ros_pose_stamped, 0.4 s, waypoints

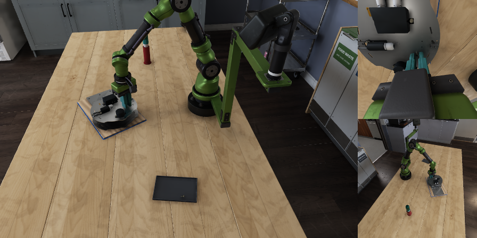R 366 36 75, 2 -3 -100, -78 -63 0, 11. Camera 250 957 765, -9 -75 -65, -99 13 0
pose: {position: {x: 0.3658, y: 0.0358, z: 0.0750}, orientation: {x: 0.902, y: -0.432, z: 0.018, w: 0.009}}
gripper: {position: 0.0110}

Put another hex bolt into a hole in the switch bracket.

pose: {position: {x: 0.3664, y: 0.0357, z: 0.0772}, orientation: {x: 0.870, y: -0.416, z: 0.239, w: 0.116}}
